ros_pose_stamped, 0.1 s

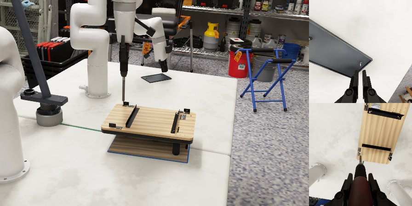R 292 49 301, 1 -1 -100, 25 -97 2, 34. L 296 719 52, 27 -2 -96, 8 100 0, 8. Camera 670 -1010 610, -22 89 -40, 96 26 5
right_pose: {position: {x: 0.2920, y: 0.0487, z: 0.3009}, orientation: {x: 0.992, y: 0.127, z: 0.005, w: 0.007}}
right_gripper: {position: 0.0340}
left_pose: {position: {x: 0.2956, y: 0.7192, z: 0.0521}, orientation: {x: 0.041, y: 0.990, z: -0.004, w: 0.135}}
left_gripper: {position: 0.0080}

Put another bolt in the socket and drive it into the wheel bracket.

right_pose: {position: {x: 0.2921, y: 0.0486, z: 0.3019}, orientation: {x: 0.992, y: 0.127, z: 0.005, w: 0.007}}
right_gripper: {position: 0.0000}
left_pose: {position: {x: 0.2955, y: 0.7191, z: 0.0524}, orientation: {x: 0.041, y: 0.990, z: -0.004, w: 0.135}}
left_gripper: {position: 0.0095}
